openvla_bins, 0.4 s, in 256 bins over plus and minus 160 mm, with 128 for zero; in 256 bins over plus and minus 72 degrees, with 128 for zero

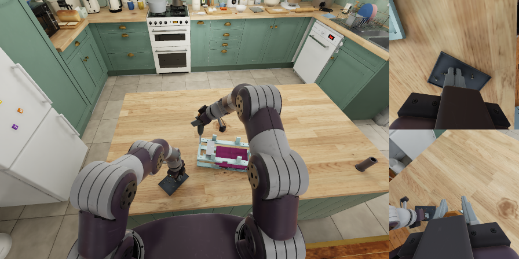R 8 -43 852, -55 25 80, 53 -64 56, 35. L -88 264 918, 6 67 74, -41 69 -59, 6. Base. Camera 899, 0 -64 -76

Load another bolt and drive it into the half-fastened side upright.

128 128 128 128 128 128 70 127 130 131 128 128 128 21 128 128 128
